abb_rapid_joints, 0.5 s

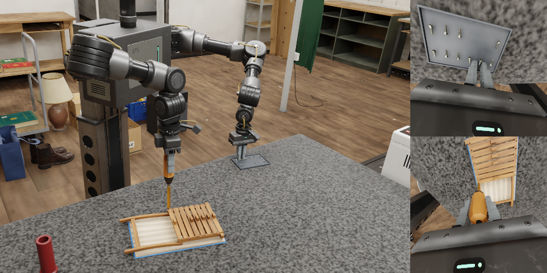R joints 116 42 -124 121 -67 8 -62, 454 -301 204, 0 0 -100, 74 -68 0, 31. L joints 87 24 -120 99 -59 -8 -55, 489 203 15, 0 0 -100, -62 -78 0, 9. Torso joints 733. Base. Camera 1045 -1163 829, -43 79 -44, 87 50 5
T_ROB_R: MoveAbsJ [115.9,41.7,-123.6,121.4,-66.7,8.3,-61.7], vmax, fine, tool0;
T_ROB_R: g_MoveTo 31.4;
T_ROB_L: MoveAbsJ [86.6,24.3,-120.2,98.5,-59.2,-7.7,-55.4], vmax, fine, tool0;
T_ROB_L: g_MoveTo 8.9;
Set_torso [733.2];
Set_base [0.0,0.0,0.0];

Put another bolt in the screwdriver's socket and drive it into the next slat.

T_ROB_R: MoveAbsJ [115.9,41.9,-123.7,121.2,-66.7,8.3,-61.9], vmax, fine, tool0;
T_ROB_R: g_MoveTo 0.0;
T_ROB_L: MoveAbsJ [86.5,24.2,-120.2,98.2,-59.1,-7.6,-55.6], vmax, fine, tool0;
T_ROB_L: g_MoveTo 5.9;
